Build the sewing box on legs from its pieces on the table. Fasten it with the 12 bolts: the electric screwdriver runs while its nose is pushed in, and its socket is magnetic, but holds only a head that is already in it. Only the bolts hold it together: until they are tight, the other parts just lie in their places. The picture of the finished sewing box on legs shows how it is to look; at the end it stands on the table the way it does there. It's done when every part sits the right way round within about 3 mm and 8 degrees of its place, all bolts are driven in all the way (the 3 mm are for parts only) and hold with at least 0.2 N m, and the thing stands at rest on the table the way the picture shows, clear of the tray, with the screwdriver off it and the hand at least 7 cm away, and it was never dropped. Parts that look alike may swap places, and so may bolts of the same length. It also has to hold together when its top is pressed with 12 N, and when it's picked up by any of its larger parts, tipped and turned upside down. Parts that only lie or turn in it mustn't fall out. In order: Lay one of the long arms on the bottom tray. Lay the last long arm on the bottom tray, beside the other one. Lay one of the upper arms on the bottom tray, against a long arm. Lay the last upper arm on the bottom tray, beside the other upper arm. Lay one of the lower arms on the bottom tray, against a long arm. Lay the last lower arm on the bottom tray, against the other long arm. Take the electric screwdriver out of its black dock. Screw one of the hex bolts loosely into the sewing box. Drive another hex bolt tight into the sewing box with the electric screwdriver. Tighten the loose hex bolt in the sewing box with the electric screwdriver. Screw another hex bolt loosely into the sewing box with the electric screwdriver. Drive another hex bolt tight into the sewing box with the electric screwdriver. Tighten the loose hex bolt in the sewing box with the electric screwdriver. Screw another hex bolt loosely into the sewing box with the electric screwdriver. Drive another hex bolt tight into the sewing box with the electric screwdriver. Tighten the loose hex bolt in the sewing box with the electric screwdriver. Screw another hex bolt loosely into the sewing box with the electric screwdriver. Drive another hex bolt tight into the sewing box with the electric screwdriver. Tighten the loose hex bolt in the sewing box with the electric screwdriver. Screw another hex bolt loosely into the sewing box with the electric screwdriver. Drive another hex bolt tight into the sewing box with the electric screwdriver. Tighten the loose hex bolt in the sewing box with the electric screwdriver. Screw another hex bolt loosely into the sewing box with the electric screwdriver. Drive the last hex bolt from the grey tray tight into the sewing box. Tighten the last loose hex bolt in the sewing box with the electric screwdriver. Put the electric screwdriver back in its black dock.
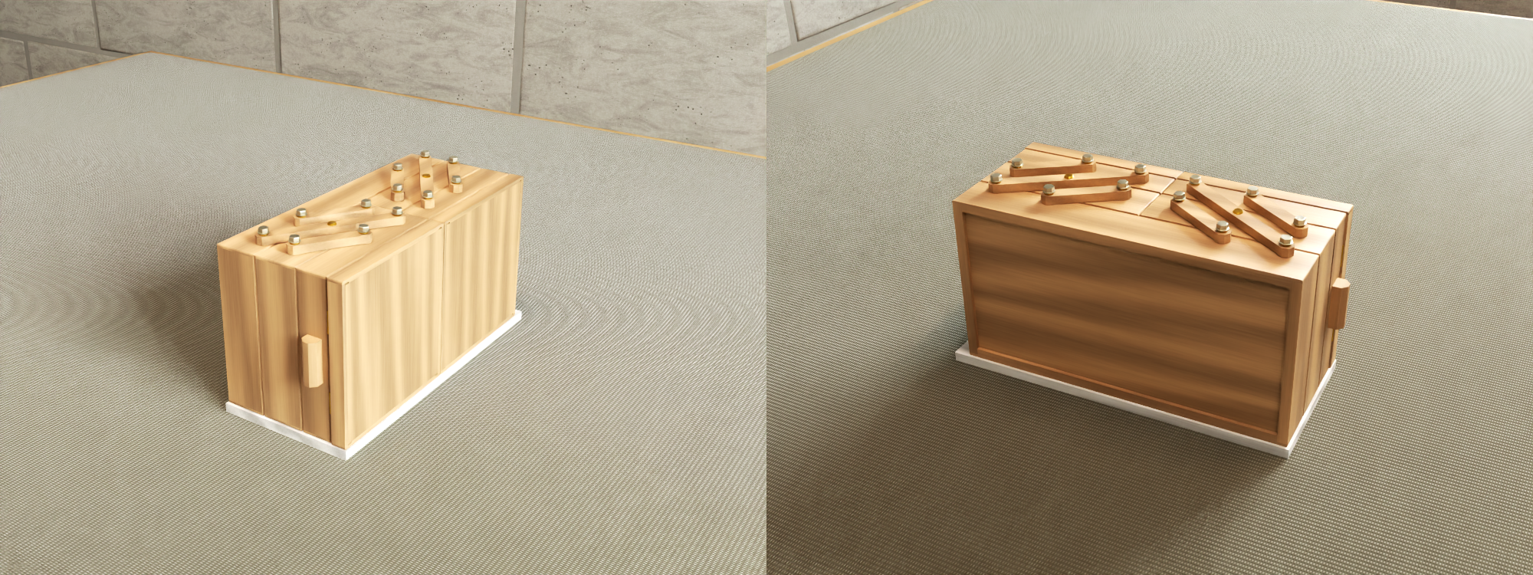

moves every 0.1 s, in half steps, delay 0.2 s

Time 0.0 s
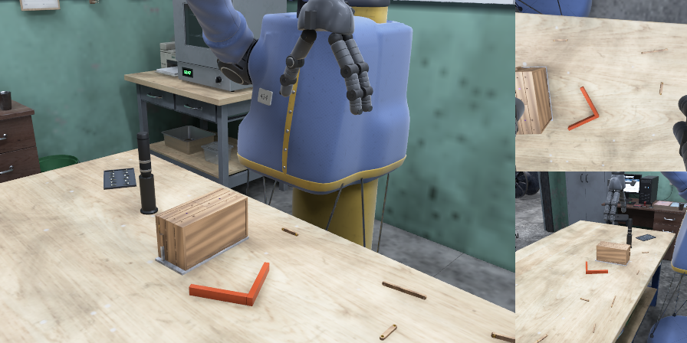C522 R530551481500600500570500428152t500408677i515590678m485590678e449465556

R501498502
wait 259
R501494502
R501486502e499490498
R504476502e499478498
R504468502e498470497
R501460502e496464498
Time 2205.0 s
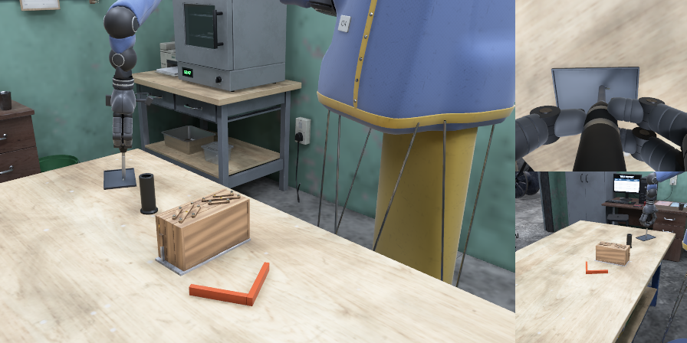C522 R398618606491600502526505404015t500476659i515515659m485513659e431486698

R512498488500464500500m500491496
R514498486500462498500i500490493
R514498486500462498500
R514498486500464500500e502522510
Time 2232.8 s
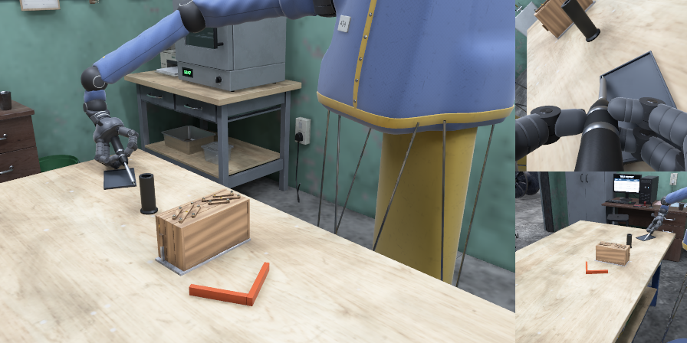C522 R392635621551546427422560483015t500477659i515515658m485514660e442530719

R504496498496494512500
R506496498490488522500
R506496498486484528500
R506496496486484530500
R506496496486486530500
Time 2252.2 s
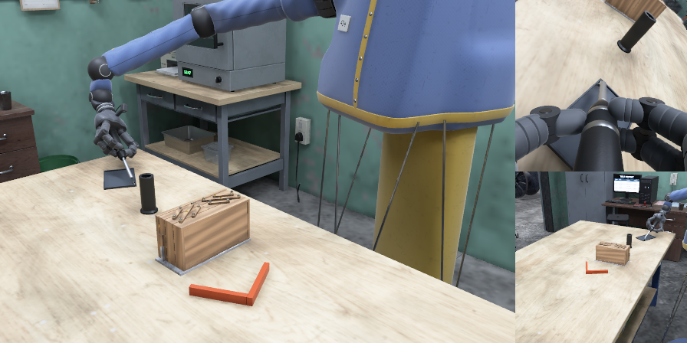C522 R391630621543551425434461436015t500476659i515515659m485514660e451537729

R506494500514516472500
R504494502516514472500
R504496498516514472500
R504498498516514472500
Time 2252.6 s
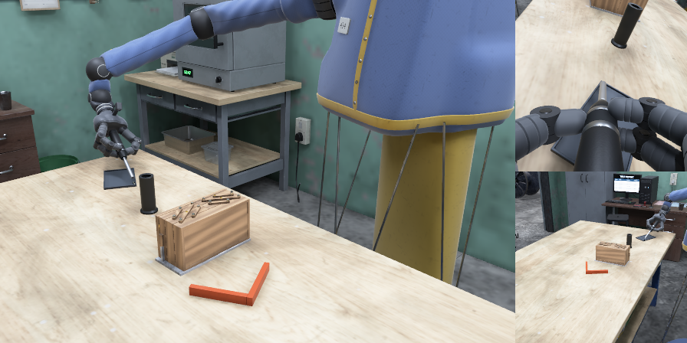C522 R392630621544550426422481440015t500476659i515515659m485514660e449538727

R506498500516514472500
R504496500516514474500
R504496500516514474500e486504478
R506496498516514472500
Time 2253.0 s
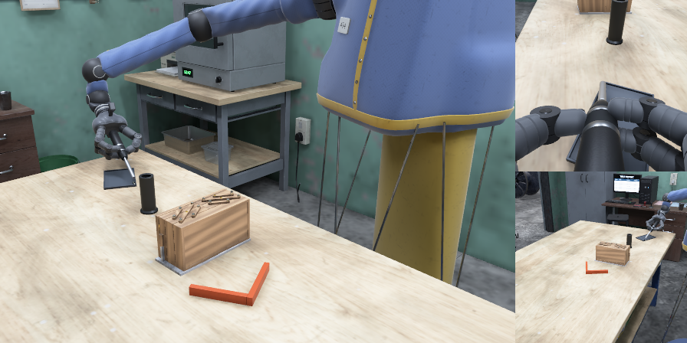C522 R392630621547549427414505449015t500476659i515515659m485514660e448540725

R506496498516514472500m500489494e486496480
R506498500516514472500e486492484
R504494502516516472500
R504496500516516472500e488496482
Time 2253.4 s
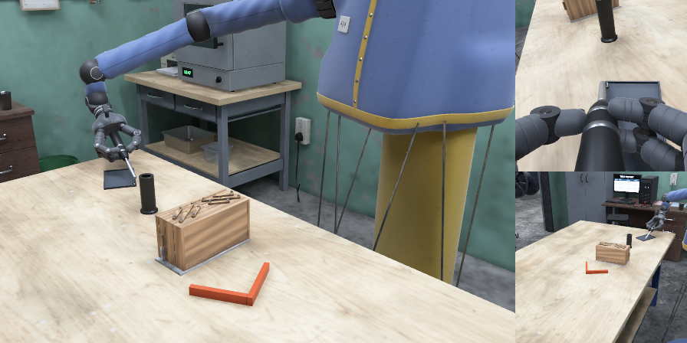C522 R393630621549548427413529460015t500476659i515515659m485514660e447539723

R504496500516514474500
R504496498516512476500e486494480
R506498498514512478500e488494486
R504496500510510482500
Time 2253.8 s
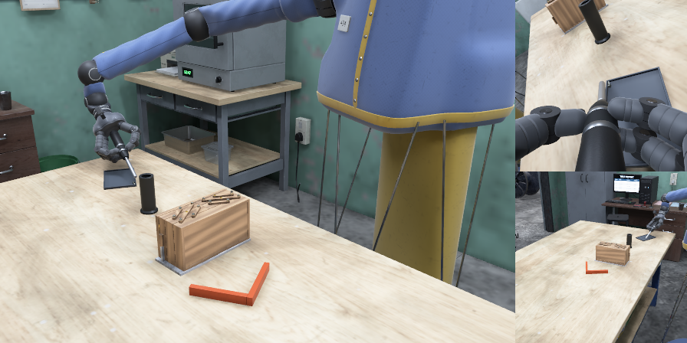C522 R393631621551547428418553477015t500477659i515515659m485514660e445538721

R506496502506506488500t500512494e490494488
R506498500504504494500
Ri500492496
hold
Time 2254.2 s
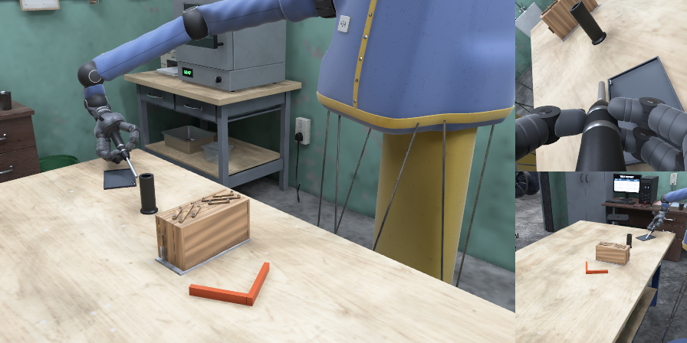C522 R393631622551545427422560482015t500477659i515515659m485514660e445537721

R502494498
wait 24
Rm500489493
hold
hold
hold
hold
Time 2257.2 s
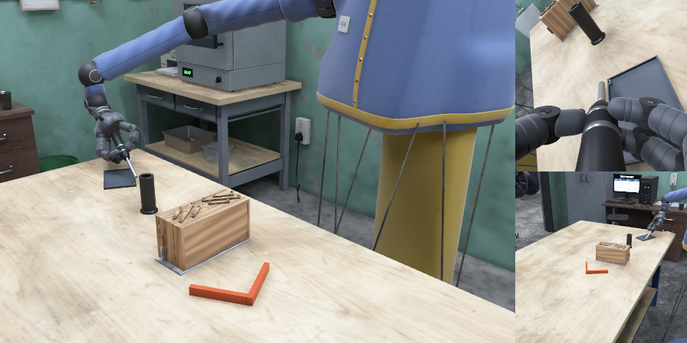C522 R393631622551546427422560483015t500476659i515515658m485514660e445537721

hold
hold
hold
hold
hold
hold
hold
hold
hold
hold
hold
hold
hold
hold
hold
hold
hold
hold
hold
hold
Ri500491496
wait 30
Rt500511495
Ri500491495
hold
hold
hold
hold
hold
hold
hold
hold
hold
hold
hold
hold
R498500498
R490504498500502502500
R486506498
R488508500502502502500
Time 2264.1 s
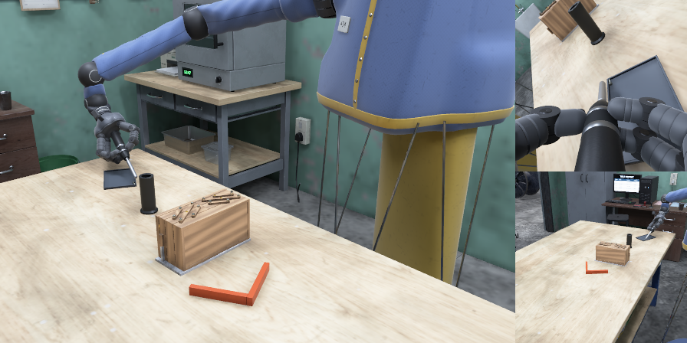C522 R392632622551546427422560483015t500476659i515515658m485514660e444537720

R492508498
R500508498
R508504496
R514502496
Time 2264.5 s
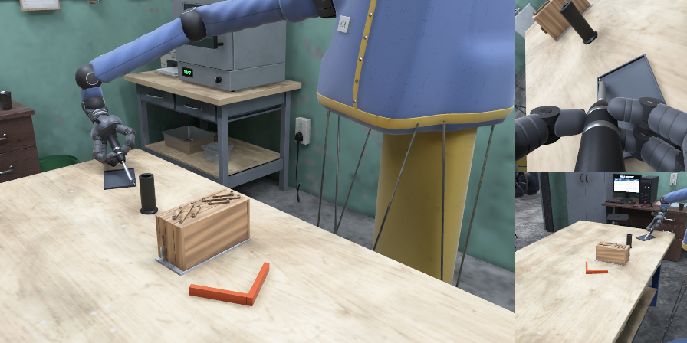C522 R389634622550546427421559484015t500476659i515515658m485514660e443538718

R516498498
R516496498
Ri500491496
R508498500
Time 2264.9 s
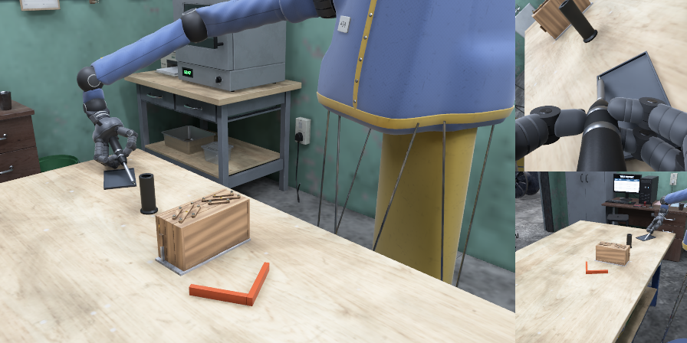C522 R391635621550546427421559484015t500477659i515515658m485514660e445539720

hold
hold
hold
hold
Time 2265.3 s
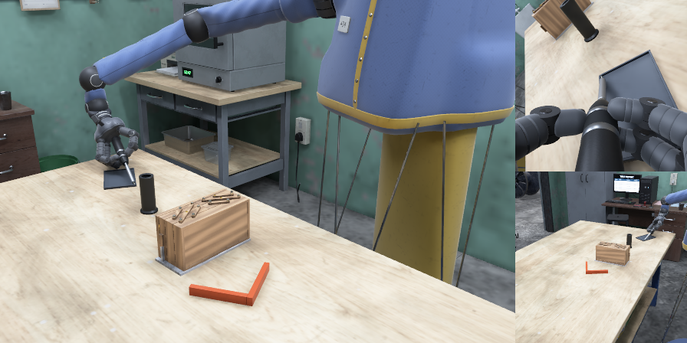C522 R392635621549546426421559484015t500476659i515515658m485514660e445540721

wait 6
R504496498
R504496496i500492497
hold
hold
R504496498
R504496496
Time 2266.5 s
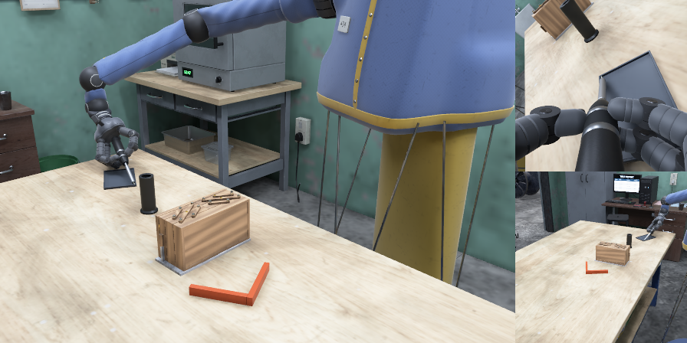C522 R392635621549546426421559484015t500476659i515515658m485514660e445540720

hold
hold
R504496498
hold
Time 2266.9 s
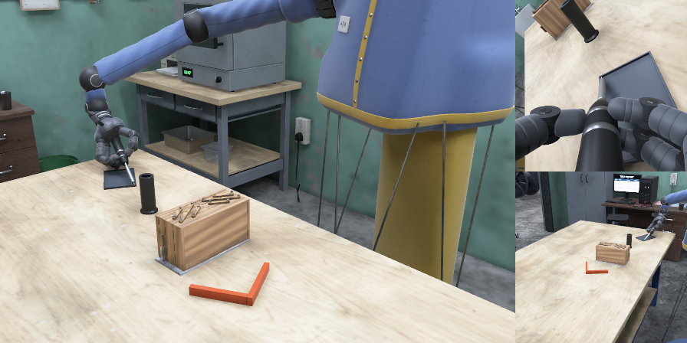C522 R392635621550546426421559484015t500477659i515515658m485514660e445540720

R504496496
hold
R504496500
hold
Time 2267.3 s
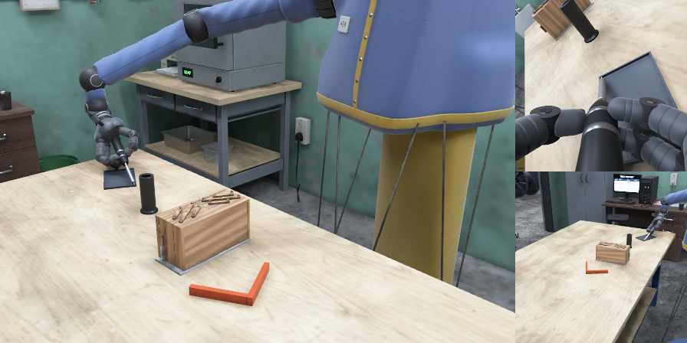C522 R392635620550546426421559484015t500477659i515515658m485514660e445540720

hold
hold
hold
hold
hold
Rm500488492
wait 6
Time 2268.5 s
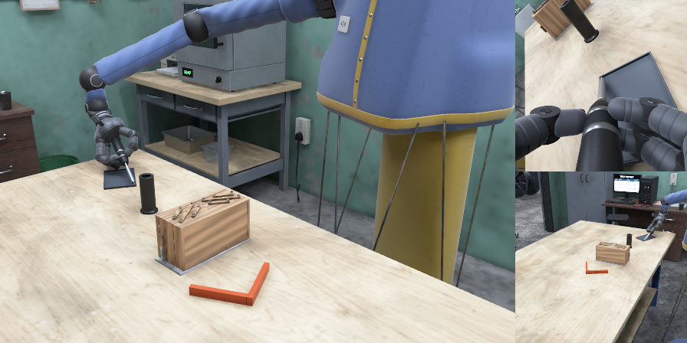C522 R392635620550546426421559484015t500477659i515515658m485514660e445540720

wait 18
Ri500493498
hold
hold
Rm500488491
hold
hold
hold
R504496498500498504500
R506496498494494516500
R506496498488488526500
R506496498486486530500
R506496496486486530500
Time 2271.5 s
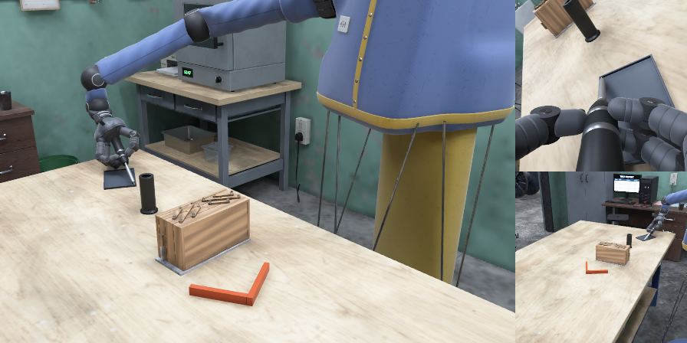C522 R393635620548547426416550477015t500477659i515515658m485514660e447539722

R506496496486486528500
R506496498486484528500
R504496498486484528500
R504498498486486528500
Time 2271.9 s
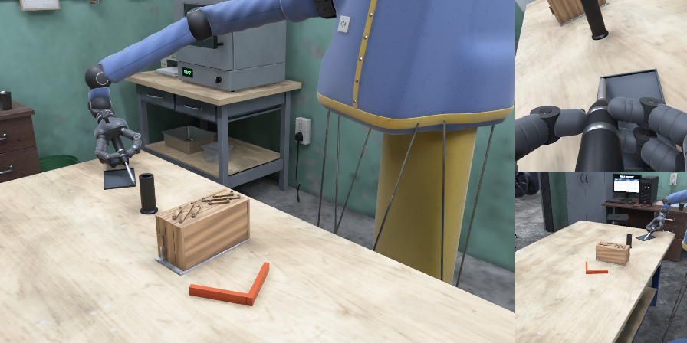C522 R393635620546548425411525461015t500476659i515515658m485514660e448538725

R506498498486486530500m500487491
R506496498486484530500
R506496498486484528500
R504498498486486528500
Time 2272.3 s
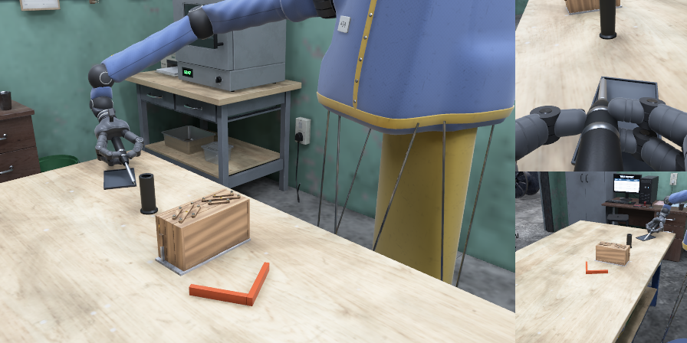C522 R393635620544549425413504451015t500476659i515515658m485514660e449536727

R506498498484486528500
R506498498484484528500
R506498498486484528500
R504496498486486530500
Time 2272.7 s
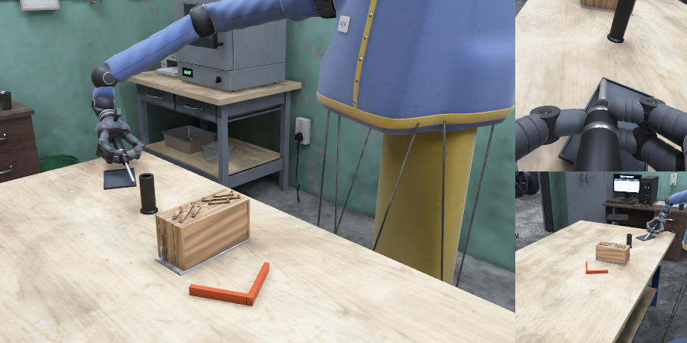C522 R393635621543548423420479443016t500476659i515515658m485514660e450535729

R504496498486486528500
R506498498486484528500
R504498498486484528500
R504498498484486528500
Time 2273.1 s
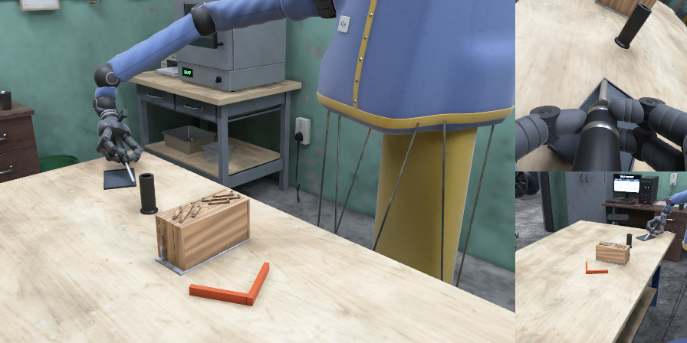C522 R393635621541548422434457438016t500476659i515515658m485514659e451534730

R506496498484486528500
R506496498486486530500
R504496498486484530500
R504498498484484528500
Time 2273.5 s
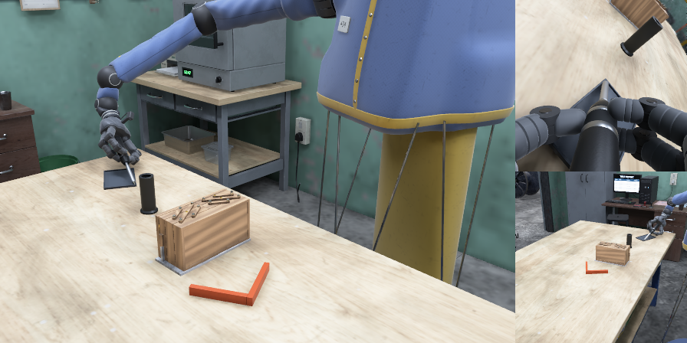C522 R394635621539547421452437439016t500476659i515515658m485514659e453534732

R504498496484486528500
R504498496488486526500m500488492
R504496498494492516500
Rt500512494
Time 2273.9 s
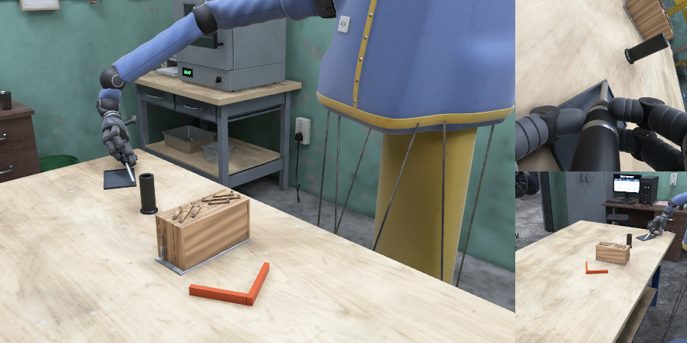C522 R394635621539545420473422443016t500476659i515515658m485513659e453533733

R504498498500500500500
hold
hold
Re514590486
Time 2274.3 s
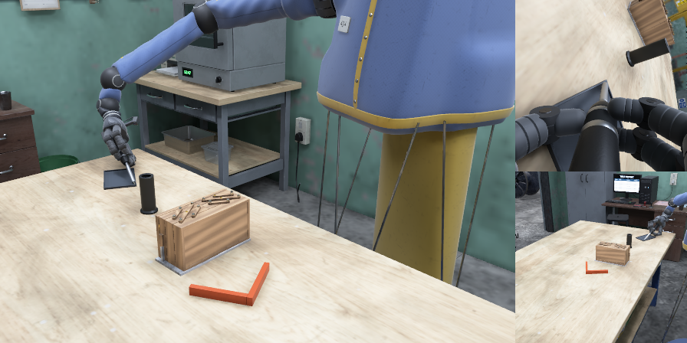C522 R394635621539545419475421444016t500476659i515515658m485513659e453533733

hold
hold
Ri500494499
hold
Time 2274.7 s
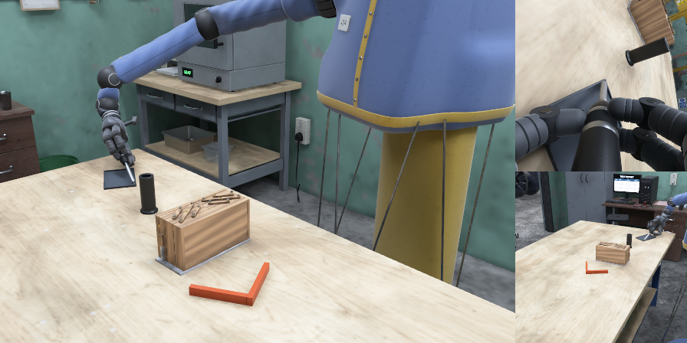C522 R393635621539545420475421444015t500476659i515515658m485513659e455543732

hold
hold
R502494498
R500492500
R496490502
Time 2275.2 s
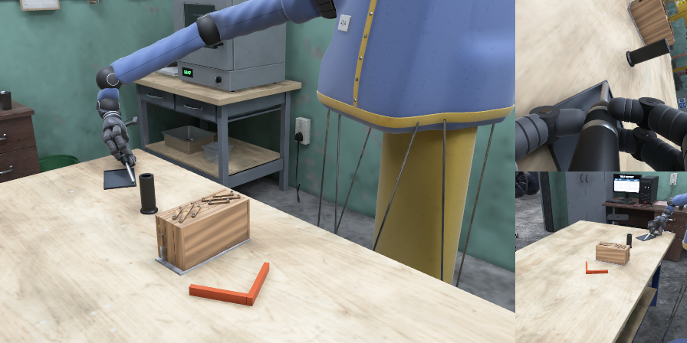C522 R394635621539545420475421444015t500476659i515515658m485513659e456544732

R494484504
R492478502502500500500
R490474496506498502500
R490478492506498502500
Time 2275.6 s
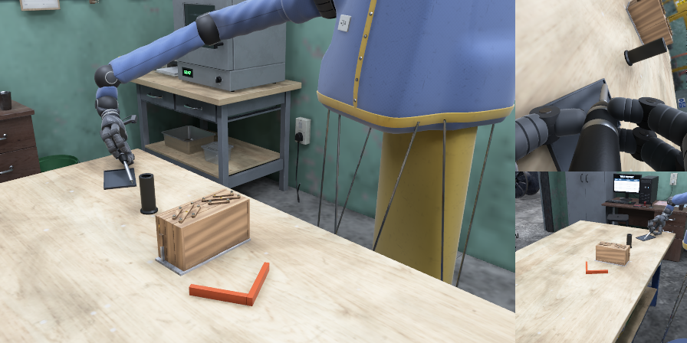C522 R391632622539546420475422443015t500476659i515515658m485513659e455543732

R496486494
R502494498
hold
Rm500488493
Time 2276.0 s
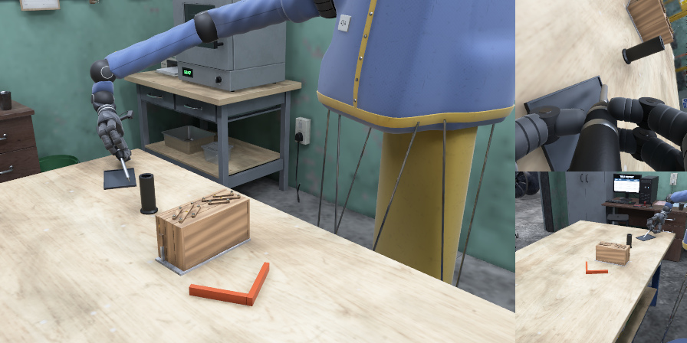C522 R390630621539547421476423441015t500476659i515515659m485513659e454541731

hold
hold
hold
Ri500493498
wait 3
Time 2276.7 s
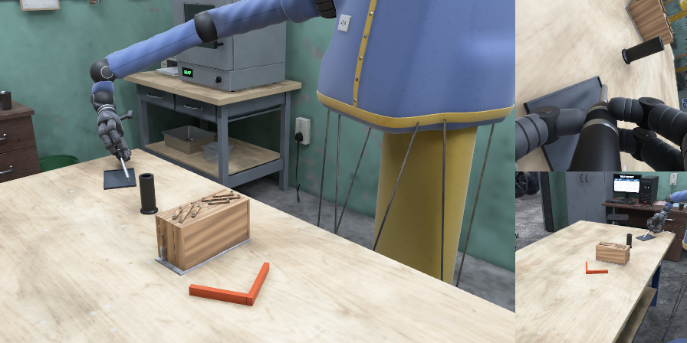C522 R390630621539547421476423441015t500476659i515515659m485513659e454541731

hold
hold
hold
Rt500513493i500493497
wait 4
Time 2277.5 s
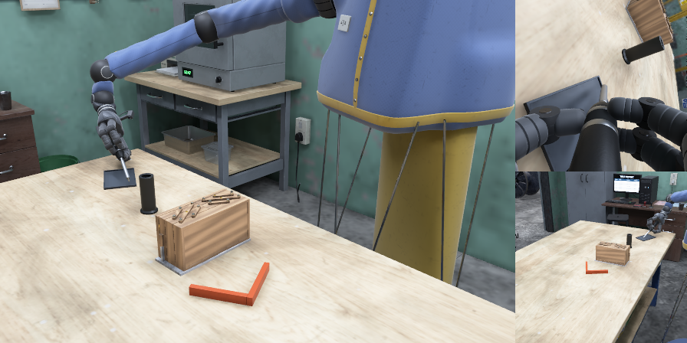C522 R390630621539547421476423441015t500476659i515515659m485513659e454541731

hold
Rm500489494
hold
hold
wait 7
